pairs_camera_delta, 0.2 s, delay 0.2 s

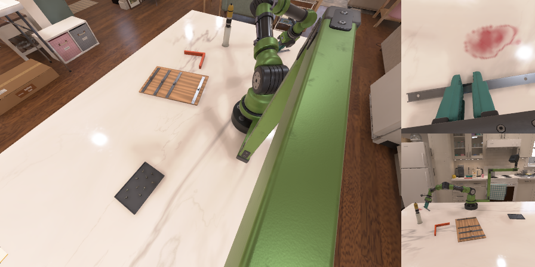R 471 -522 885, -13 7 99, 96 -25 15, 17. Camera 530, 0 -50 -87

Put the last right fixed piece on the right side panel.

position x=-18 y=-7 z=-28 rotation rx=+0.0 ry=-3.3 rz=-5.7 grip=-17
